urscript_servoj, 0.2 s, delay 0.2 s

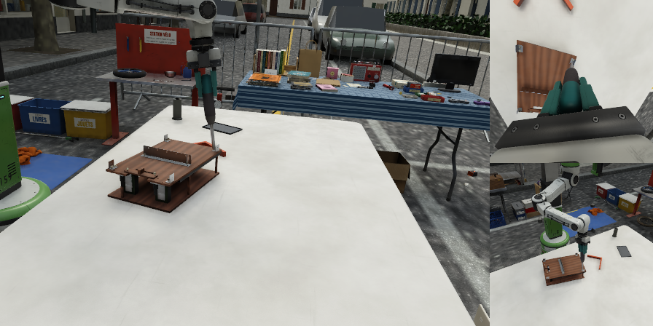R joints 69 80 -96 95 -106 78 -75, 809 -164 1020, 16 -3 -99, 96 22 15, 32. Torso joints 549. Base. Camera 1051 -1332 1266, -9 93 -36, 99 13 7
servoj([1.2082, 1.3950, -1.6699, 1.6535, -1.8534, 1.3615, -1.3123])
rq_move(167)
set_torso([0.549])
set_base([0.000, 0.000, 0.0000])

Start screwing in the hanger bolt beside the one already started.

servoj([1.1056, 1.4041, -1.6540, 1.4549, -1.7470, 1.4330, -1.4218])
rq_move(255)
set_base([0.000, 0.000, -0.0001])
